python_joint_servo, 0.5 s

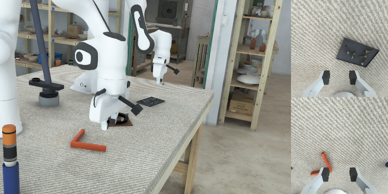R joints 40 9 -42 141 11 33 -12, 540 -390 151, 0 0 -100, 0 -100 0, 40. L joints -34 0 24 159 2 21 -6, 443 423 116, 0 -1 -100, 8 -100 1, 38. Camera 952 -1217 528, -32 90 -29, 93 36 9
right.servo_j([0.696, 0.158, -0.739, 2.460, 0.194, 0.575, -0.205])
right.gripper.move(0.040)
left.servo_j([-0.589, 0.001, 0.425, 2.767, 0.029, 0.373, -0.107])
left.gripper.move(0.038)

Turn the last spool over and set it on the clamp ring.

right.servo_j([0.696, 0.158, -0.739, 2.460, 0.194, 0.576, -0.204])
left.servo_j([-0.727, 0.056, 0.251, 2.718, -0.032, 0.372, -0.235])
left.gripper.move(0.043)
